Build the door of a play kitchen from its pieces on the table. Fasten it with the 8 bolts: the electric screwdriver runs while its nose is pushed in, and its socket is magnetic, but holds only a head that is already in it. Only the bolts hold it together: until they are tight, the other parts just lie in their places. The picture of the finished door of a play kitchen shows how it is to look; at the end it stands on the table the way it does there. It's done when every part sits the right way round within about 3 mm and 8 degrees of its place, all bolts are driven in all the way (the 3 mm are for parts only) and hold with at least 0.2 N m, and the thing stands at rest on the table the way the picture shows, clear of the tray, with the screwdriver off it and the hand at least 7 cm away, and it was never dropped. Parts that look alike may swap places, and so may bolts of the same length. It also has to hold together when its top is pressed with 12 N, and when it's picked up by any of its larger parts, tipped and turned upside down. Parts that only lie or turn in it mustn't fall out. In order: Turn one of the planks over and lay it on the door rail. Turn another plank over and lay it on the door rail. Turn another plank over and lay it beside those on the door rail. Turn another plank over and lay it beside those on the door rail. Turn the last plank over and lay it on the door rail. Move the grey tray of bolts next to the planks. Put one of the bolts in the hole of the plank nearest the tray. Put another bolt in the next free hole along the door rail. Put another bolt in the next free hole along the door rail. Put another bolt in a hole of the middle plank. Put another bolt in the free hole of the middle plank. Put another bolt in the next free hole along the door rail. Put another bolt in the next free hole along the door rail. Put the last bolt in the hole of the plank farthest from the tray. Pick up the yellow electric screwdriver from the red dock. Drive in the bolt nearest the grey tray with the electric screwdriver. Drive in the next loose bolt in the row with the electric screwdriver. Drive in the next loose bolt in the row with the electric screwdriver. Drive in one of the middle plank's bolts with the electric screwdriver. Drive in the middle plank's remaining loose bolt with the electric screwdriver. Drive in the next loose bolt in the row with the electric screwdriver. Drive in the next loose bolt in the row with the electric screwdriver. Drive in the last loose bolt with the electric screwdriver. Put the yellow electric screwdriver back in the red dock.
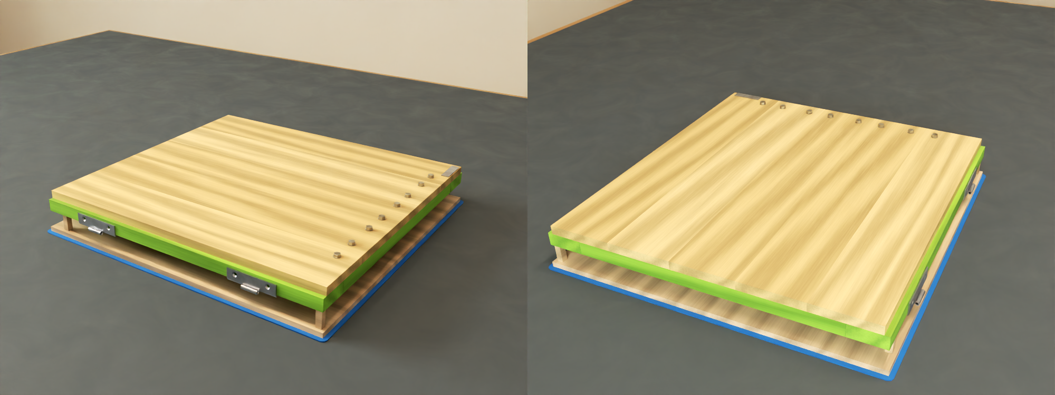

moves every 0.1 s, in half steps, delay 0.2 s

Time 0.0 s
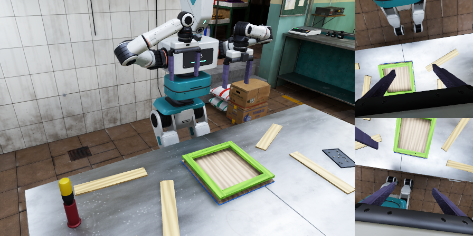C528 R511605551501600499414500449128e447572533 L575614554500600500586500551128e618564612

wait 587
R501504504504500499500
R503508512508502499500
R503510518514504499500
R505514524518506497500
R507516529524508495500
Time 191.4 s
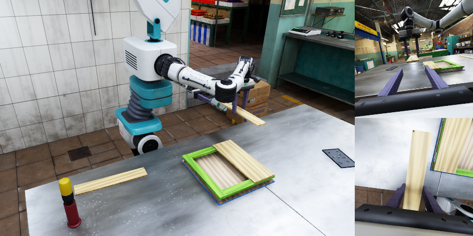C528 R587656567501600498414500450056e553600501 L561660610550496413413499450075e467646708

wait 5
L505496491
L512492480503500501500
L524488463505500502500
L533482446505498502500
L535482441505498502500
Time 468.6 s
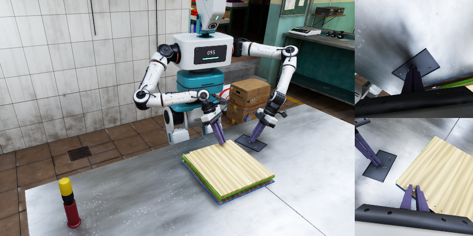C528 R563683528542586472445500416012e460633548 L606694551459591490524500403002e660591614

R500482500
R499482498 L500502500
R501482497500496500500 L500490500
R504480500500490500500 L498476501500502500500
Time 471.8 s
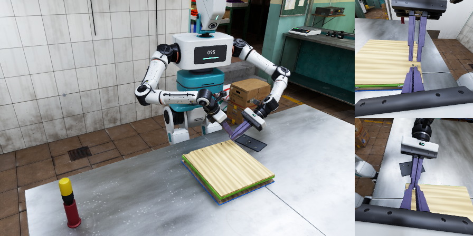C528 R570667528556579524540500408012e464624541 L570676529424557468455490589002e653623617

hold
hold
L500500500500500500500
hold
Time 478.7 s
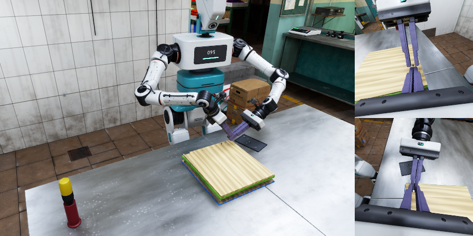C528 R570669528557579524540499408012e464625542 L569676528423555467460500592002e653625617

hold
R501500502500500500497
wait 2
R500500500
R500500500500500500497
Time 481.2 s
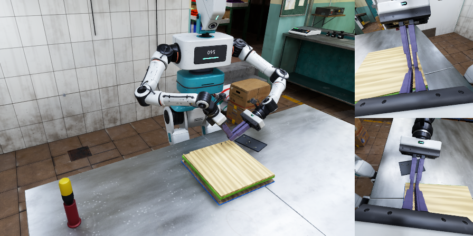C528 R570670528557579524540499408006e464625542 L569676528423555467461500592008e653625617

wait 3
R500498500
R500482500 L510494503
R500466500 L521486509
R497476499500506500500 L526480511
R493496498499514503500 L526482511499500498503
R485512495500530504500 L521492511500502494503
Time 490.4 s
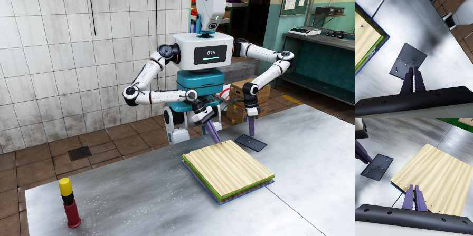C528 R555678524552579466446499416006e447631553 L607686556518598498510500599006e650596602

R498506501 L500536500
R498506501 L500530500
L500522500501500502500
R500504500 L500512500
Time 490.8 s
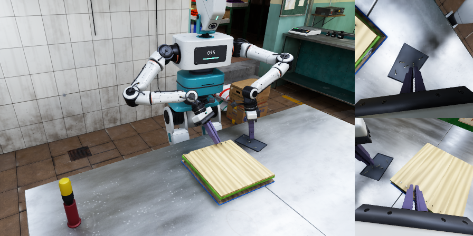C528 R555680524552579466446499416006e446632554 L607692556518598498511500599006e649599602

R502506499 L501508502
R502506499
R500508500
hold
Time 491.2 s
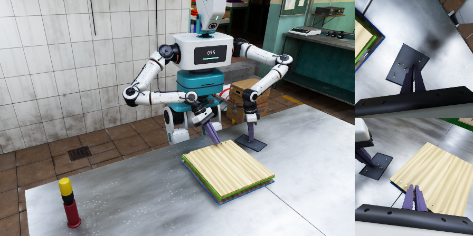C528 R555681524552578466446499416006e447632554 L607695556517598498511500599006e649600602

hold
hold
hold
hold
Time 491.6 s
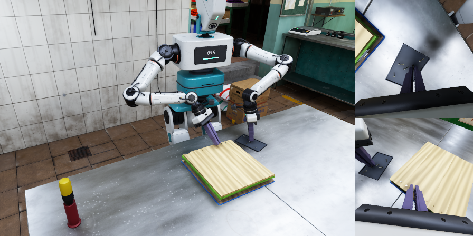C528 R555681524552578466446499416006e446632554 L607695556517599498511500599006e649600602

hold
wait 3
L503504501499500498497
R500502500
R498506501500502500506
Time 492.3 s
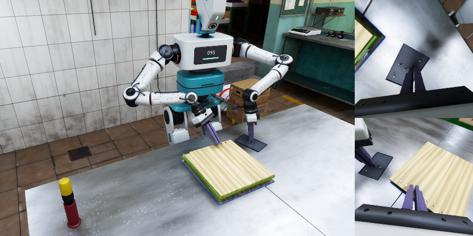C528 R555681524552578466446499416006e446632554 L607695556517598498511500599006e649600602

R498508501 L500504500
hold
hold
hold
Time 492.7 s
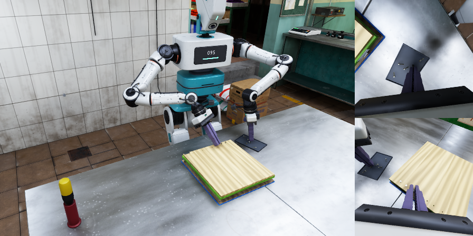C528 R555683524552578465445499416012e446633555 L607695556518598498511500599002e649600602

hold
hold
hold
hold
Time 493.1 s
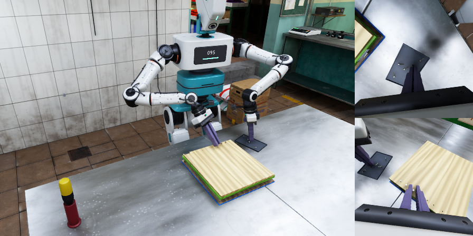C528 R555683524552578465445499416012e446633555 L607695556518598498511500599002e649600602

R502496499
R502488499
R502482499
R500482500
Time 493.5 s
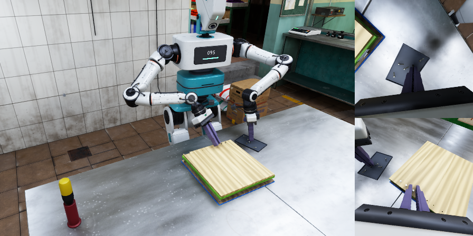C528 R555681524552578465445499416012e447632554 L607695556518598498511500599002e649600602

R502482499501496502500 L500496500
R504482500501492504500 L500482500501500502500
R512480502501482508500 L493466494498498507500
R519476505500468515500 L482458488493496516500
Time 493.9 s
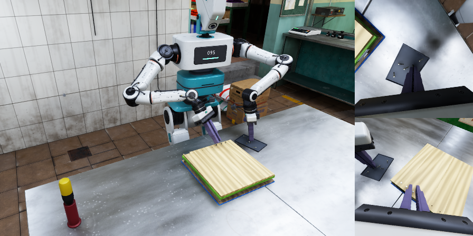C528 R556677524552579467448499415012e447631553 L607693556517598498511500599002e649600602

R526474507500454522500 L468464478489490528500
R529474508502446523500 L456478470485486543500
R530472510504442520500 L449486464484484552500
R530472510503440518500 L446486461483482556500e531528546
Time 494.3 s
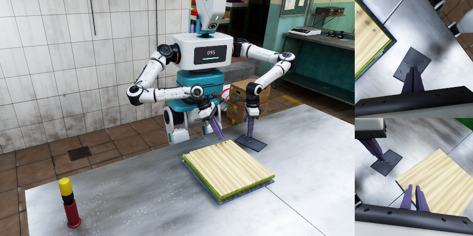C528 R561672525548586484477494403012e456625545 L600686552497600491503509600002e655599608

R532474509503440514500 L443486458484482558500
R532476509504440511500 L443486458487482559500
R524484508506450509500 L443484460489484560500
R517498504504466505500e539484491 L445482459489486560500
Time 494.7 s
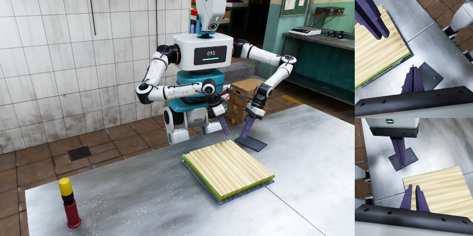C528 R568666527540591507523497403012e470620538 L588683543459588477484517597002e660607617

R507508502501482502500 L445482459491486559500
R503510501 L445482459494488561500
R500510500 L449482462496490560500
R500504500500500500500 L454480466496492555500
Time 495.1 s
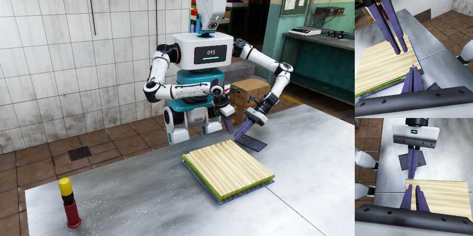C528 R570666528536592515539500408012e475618537 L576679534427561468468511594002e657622621

L466484475496494545500
L478488483498496529500
L490494491500498515500
L497498497
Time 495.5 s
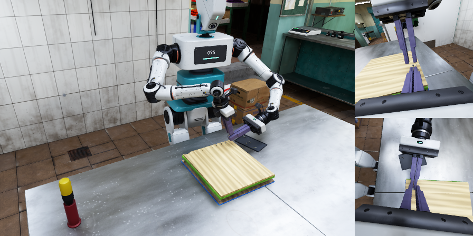C528 R570667528536592515539500408012e475618537 L568676528413533463461501592002e649636622

hold
hold
hold
hold
hold
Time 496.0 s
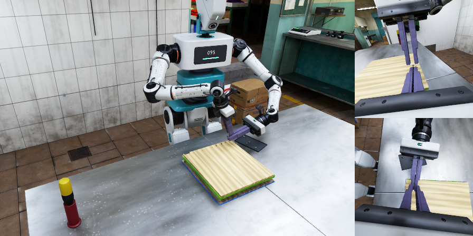C528 R570667528536592515539500408012e475618537 L568675528412531463461500592002e648637622

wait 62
R500506500
R500514500
R498516501
R498512501
R500508500
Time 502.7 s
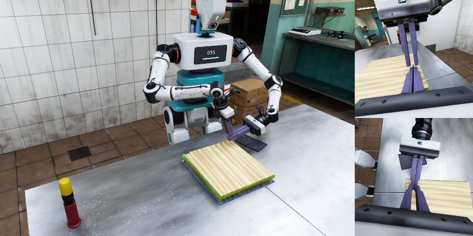C528 R570669528536592515539500408012e475619537 L568675528412531463461500592002e648637622

hold
R500500500
R498500501500500500497
hold
R500500500
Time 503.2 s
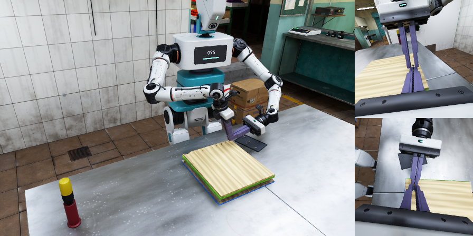C528 R570670528536592515539500408012e475619537 L568675528412531463461500592002e648637622

hold
R500500500500500500497
hold
R500500500
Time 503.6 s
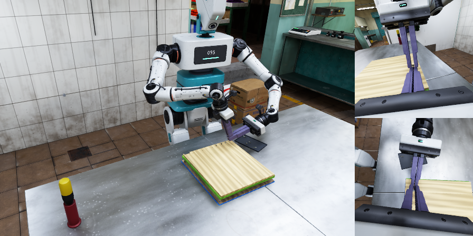C528 R570670528536592515539500408006e475619537 L568675528412531463461500592002e648637622

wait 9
L500500500500500500507
hold
hold
hold
hold
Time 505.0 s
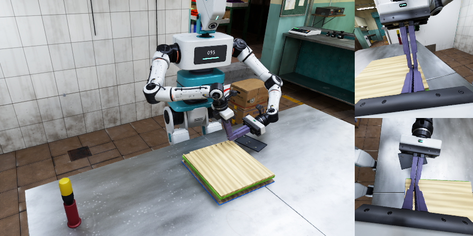C528 R570670528536592515539500408006e475619537 L568675528412531463461500592007e648637622

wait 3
R500498500 L500498500
R500482500 L512496504
R500466500 L525492509
R495476498500506500500 L531490514
R490496495501514502500 L530490512500500500503
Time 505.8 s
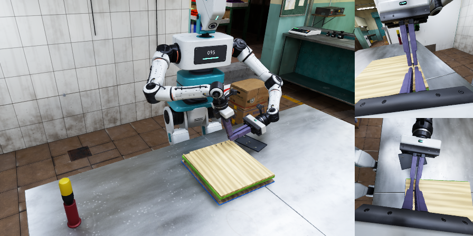C528 R570666528536592515539500408006e475618537 L571674529413531463461500592007e649636624

R479512491500530504500 L521494509506498498503
R470518488500544504500 L512502508514498497503
R460522486500554504500 L513510512529494491503
R457524485499558503500 L520516518544490485497
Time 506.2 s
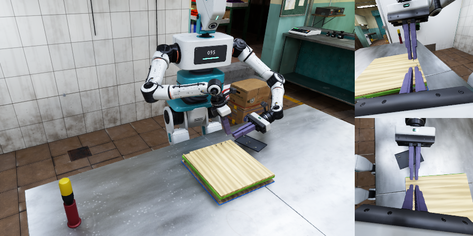C528 R566668526536593507519500402006e470619538 L575673531413534464460496592010e653633626

R457524485498558501500 L525516520552486479500
R461522483500558500500 L527518524556482478500
R463522482499556498500 L527518526555480476500
R464522486499552496500 L530518527554476474500
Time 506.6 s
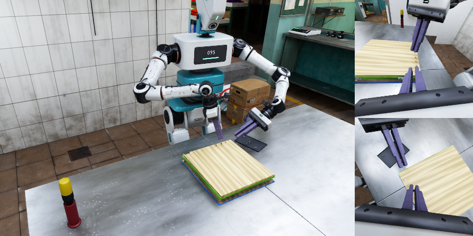C528 R556673523534593490475499403006e461621541 L580677535423558472448471580005e658620622

R473522491499540496500 L532514526552472473500
R485522495499524498500 L532514526549472472500
R492518497499512498500 L532514526547470471500
R497512499 L530514527543466468500e485442461
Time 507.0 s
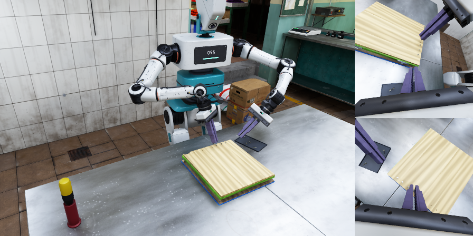C528 R551677521532592480448499414006e456624544 L586680540439577483430457557005e659610618

Re499496498 L530512527541464467500
L532510526538462466500
L534508525535462463500
R500502500 L534510525532462462500
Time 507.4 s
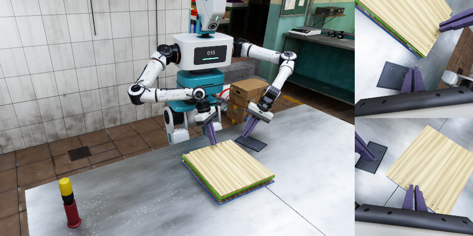C528 R550679520532592478445499416006e455624545 L594683547465594499408466518005e655595608

L532510522528462461500
L528510521523466465500
R500500500 L521510515516476474500
L513508510509486484500
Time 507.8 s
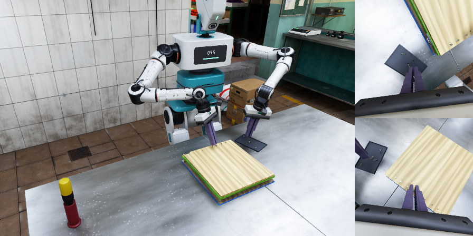C528 R550679520532592478445499416006e455624545 L601685551490599513401492487005e647589599

L506506504
L501502502
hold
hold
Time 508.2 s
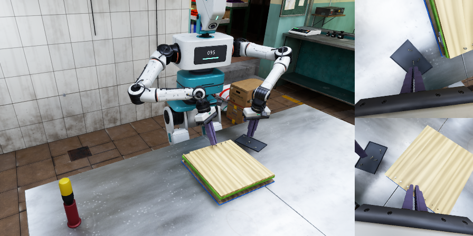C528 R550679520532592478445499416006e455624545 L603686553497599517402500480005e645589597

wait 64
L500502500
R500504500 L498510501
R501506502 L498520501502500499500
R501506502 L498530501
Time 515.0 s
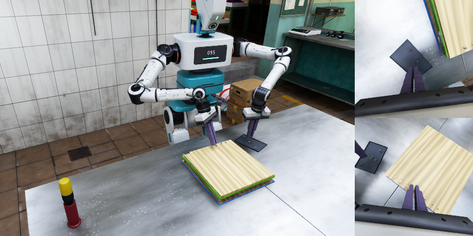C528 R550679520532592478445499416006e455624545 L602687553497599517402500480005e645589597

R501506502 L497536499
R499506503 L499530498
R498504501 L502520499
R499504498 L502510499
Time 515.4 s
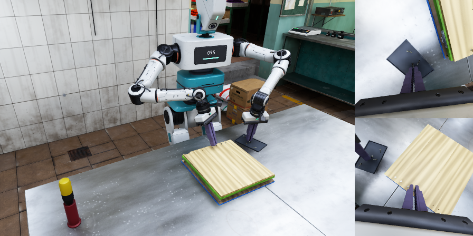C528 R550681521532592478445500416006e455625545 L602694553497598518402500480005e643593596

R499504498 L500506500
R500504500
R500504500
hold
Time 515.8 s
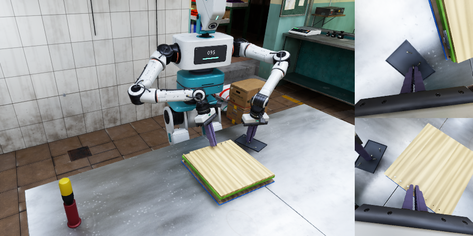C528 R550681521532592478445499416006e455625545 L602695553497598518402500480005e643594596

hold
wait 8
R500504500 L500504500500500500497
R500508500
R500508500500500500506
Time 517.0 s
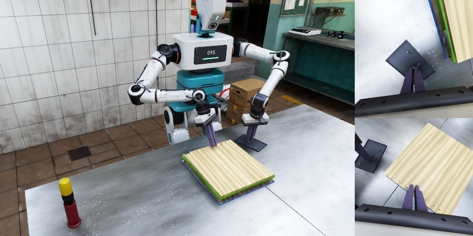C528 R550682521532592478445499416006e455625545 L602695553497598517402500480005e643594596

L500504500500500500506
L501504502502500499506
hold
hold
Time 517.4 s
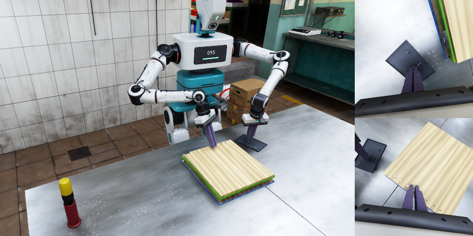C528 R550683521532592478445499416008e455626546 L602695553497598517402501481001e643594596

hold
L498506501500498500506
hold
hold
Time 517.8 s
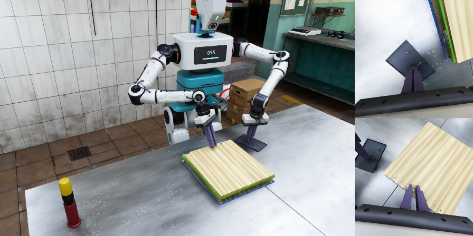C528 R550683521532592478445499416012e455626546 L602695553497598518402501480002e643594596

hold
R501496497
R500490500
R500484500
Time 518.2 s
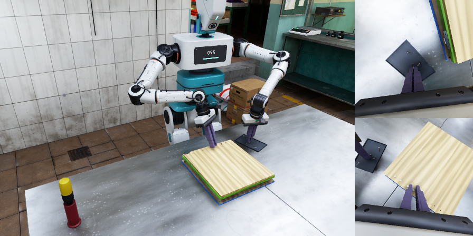C528 R550683521532592478445499416012e455626546 L602695553497598518402501480002e643594596

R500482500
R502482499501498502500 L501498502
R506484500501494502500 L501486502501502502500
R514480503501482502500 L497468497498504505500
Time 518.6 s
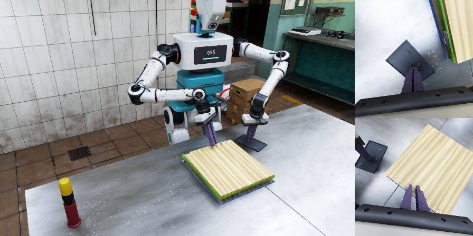C528 R550679521532592478446499416012e455624545 L602695553497598518402501480002e643594596

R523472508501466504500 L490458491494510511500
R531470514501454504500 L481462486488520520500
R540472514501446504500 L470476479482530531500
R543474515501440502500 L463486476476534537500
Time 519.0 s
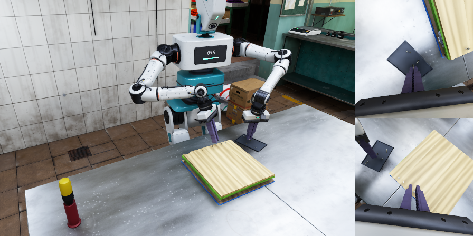C528 R554674522534593485462499407012e459621542 L601688551492599515401494486002e647591599

R543474517503438501500 L462492474472536539500
R541474516501440497500 L460492470469536536500
R540474514500442496500 L462490470466536535500
R533482513500452496500 L463490472462534534500
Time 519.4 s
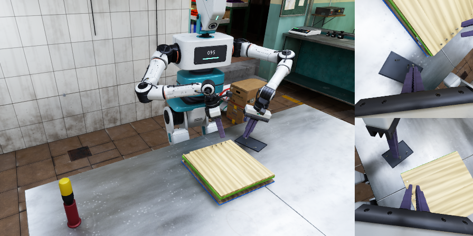C528 R563668525535594503507500400012e469619538 L593685546468595502406468515002e653597606

R525496509500466496500 L463490472459532533500
R513506506499480496500 L462488474456532530500
R504512500499492498500 L464486473455530528500
R500510500500498500500 L464484473453528527500
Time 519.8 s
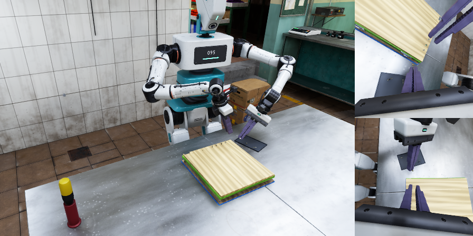C528 R570666528536592514538500407012e475618537 L584682540444582488424456549002e657608613

R500504500 L466486473450524526500
L464486473447522523500
L464486473446520521500
L464486473448518521500
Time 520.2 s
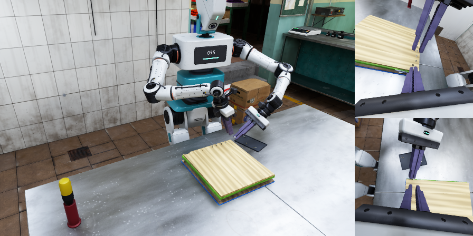C528 R570667528535592515540500408012e475618537 L577679535426562474445466577002e656621619

L469488476450514520500
L477490481456508515500
L487492488471504509500
L493496492484502504500
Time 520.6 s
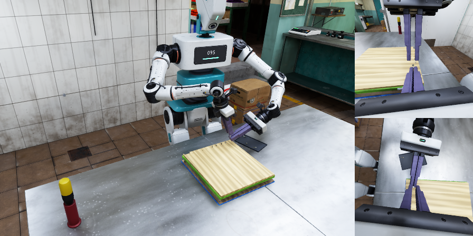C528 R570667528535592515540500408012e475618537 L570677530415541466458488590002e651633622

L497498497
hold
hold
hold
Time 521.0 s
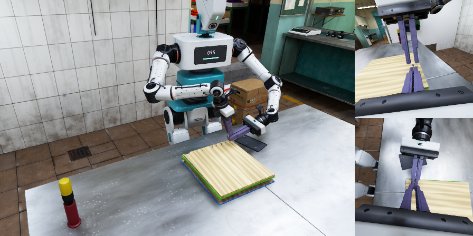C528 R570667528535592515540500408012e475618537 L568676528413532462460500592002e648638623

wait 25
R500502500
R500508500
R500516500
R502516499
R501512502
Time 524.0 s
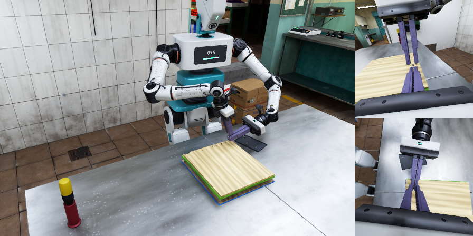C528 R570668528535592515540500408012e475619537 L568676528413532462460500592002e648638623

R501506502
hold
R500500500500500500497
hold
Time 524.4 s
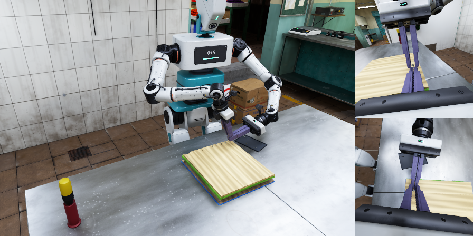C528 R570670528535592515540500408012e475620537 L568676528413532462460500592002e648638623

hold
hold
R500500500500500500497
hold
hold
